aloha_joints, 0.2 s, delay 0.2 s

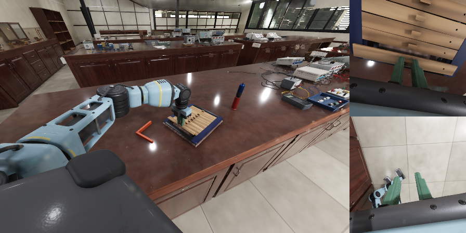R joints 52 115 -35 136 -80 68 -129, 300 -440 161, 0 0 -100, -34 -94 0, 31. L joints 112 40 -94 63 90 -81 17, 630 351 67, 0 0 -100, -11 -99 0, 17. Torso joints 387. Base. Head 38 39. Camera 190 53 541, 62 48 -62, 62 -79 0
[1.957, 0.699, -1.638, 1.100, 1.562, -1.408, 0.297, 0.15, 0.912, 2.005, -0.618, 2.365, -1.397, 1.183, -2.250, 0.28, 0.387, 0.000, 0.000, 0.000, 0.663, 0.673]

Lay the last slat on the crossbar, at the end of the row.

[1.941, 0.692, -1.635, 1.086, 1.560, -1.393, 0.287, 0.00, 0.912, 2.005, -0.619, 2.365, -1.397, 1.183, -2.250, 0.28, 0.387, 0.000, 0.000, 0.000, 0.661, 0.673]
